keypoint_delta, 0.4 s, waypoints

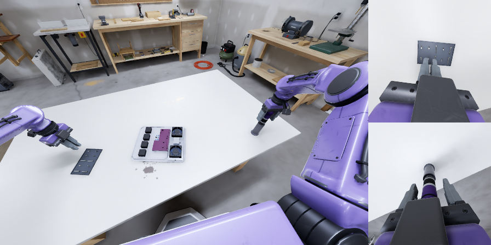R 466 513 479, 0 100 0, 100 0 7, 66. L -540 539 313, 22 97 -3, -14 0 -99, 9. Base. Camera 656, 0 75 66, 100 0 0

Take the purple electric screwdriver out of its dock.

R500500500566501505434500496 L500500500499500496500500505
